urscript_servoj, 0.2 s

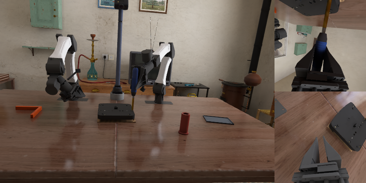R joints -2 17 110 77 55 17, 269 -200 87, -32 58 -75, 52 77 38, 18. L joints 34 -22 137 -3 89 0, 370 85 170, 75 -54 -37, 58 82 -1, 30. Camera 1360 -9 386, -97 11 -23, 10 99 7
servoj([-0.0365, 0.2941, 1.9192, 1.3498, 0.9658, 0.2958]) # right
rq_move(193) # right
servoj([0.5959, -0.3919, 2.3907, -0.0442, 1.5483, 0.0009]) # left
rq_move(154) # left

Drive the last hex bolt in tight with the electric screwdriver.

servoj([0.6022, -0.3841, 2.3872, -0.0443, 1.5541, 0.0009]) # left
rq_move(188) # left
